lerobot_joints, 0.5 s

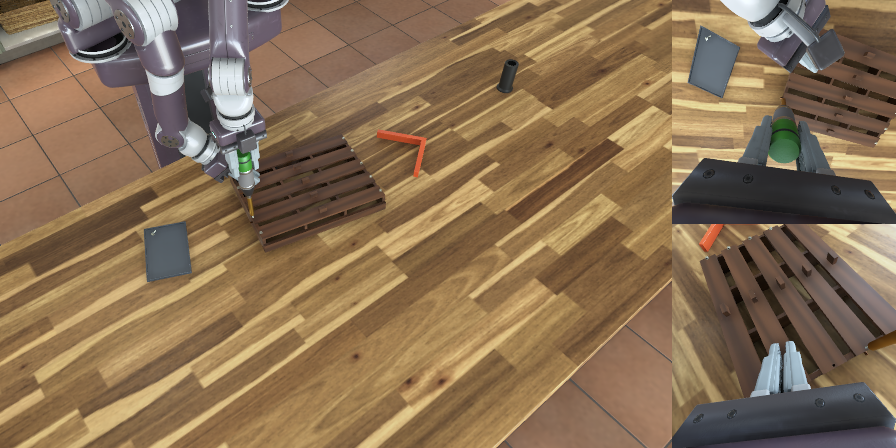R joints -17 31 79 81 140 50 -11, 318 6 61, 29 61 -74, 91 -42 1, 8. L joints -33 38 17 91 2 36 32, 413 -42 210, -3 0 -100, -1 100 0, 33. Torso joints 788. Base. Camera 1205 -315 1022, -54 34 -77, 52 85 1
{"right_j1.pos": -17.3, "right_j2.pos": 31.4, "right_j3.pos": 78.8, "right_j4.pos": 81.0, "right_j5.pos": 140.0, "right_j6.pos": 50.5, "right_j7.pos": -11.3, "right_grip.pos": 9, "left_j1.pos": -32.8, "left_j2.pos": 37.9, "left_j3.pos": 17.2, "left_j4.pos": 90.9, "left_j5.pos": 1.5, "left_j6.pos": 35.9, "left_j7.pos": 31.8, "left_grip.pos": 35, "t1.pos": 787.8, "forward.pos": 0.0, "left.pos": 0.0, "turn_left.pos": 0.0}

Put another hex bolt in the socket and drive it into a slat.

{"right_j1.pos": -17.6, "right_j2.pos": 31.9, "right_j3.pos": 78.7, "right_j4.pos": 80.5, "right_j5.pos": 140.1, "right_j6.pos": 50.3, "right_j7.pos": -11.2, "right_grip.pos": 10, "left_j1.pos": -32.2, "left_j2.pos": 37.9, "left_j3.pos": 17.1, "left_j4.pos": 90.7, "left_j5.pos": 2.1, "left_j6.pos": 36.0, "left_j7.pos": 30.8, "left_grip.pos": 0, "t1.pos": 787.6, "forward.pos": 0.0, "left.pos": -0.1, "turn_left.pos": 0.0}
